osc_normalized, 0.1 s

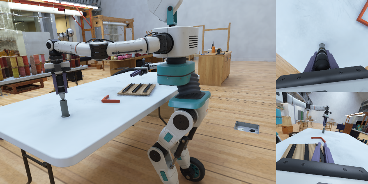R 499 -154 124, 0 99 -15, 100 0 0, 13. L 524 527 149, 0 0 -100, -57 -82 0, 37. Base. Camera -412 1152 409, 53 -80 -26, -84 -54 -5

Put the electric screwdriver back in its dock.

[0.000, 0.000, 0.000, 0.000, 0.000, 0.000, 0.80, 0.003, -0.001, -0.010, 0.000, 0.000, 0.000, 0.84, 0.000, 0.000, 0.000]
